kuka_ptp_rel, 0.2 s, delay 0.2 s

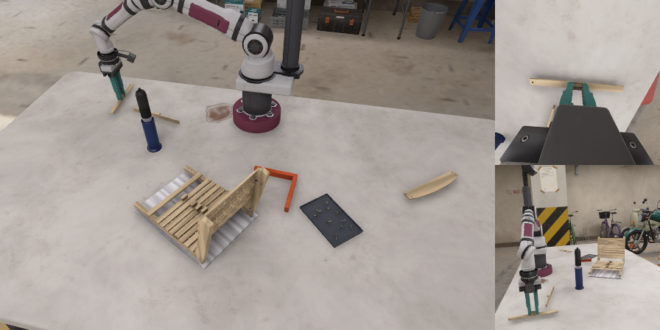R joints 90 61 63 -18 65 -21, 0 -523 31, 0 1 -100, -100 -6 0, 17. Camera 993 191 765, -69 -16 -70, -22 98 -1

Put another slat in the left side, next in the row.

PTP_REL {A1 -0.02, A2 -0.15, A3 0.02, A4 -0.05, A5 0.17, A6 -0.03}
GRIP(13.2)
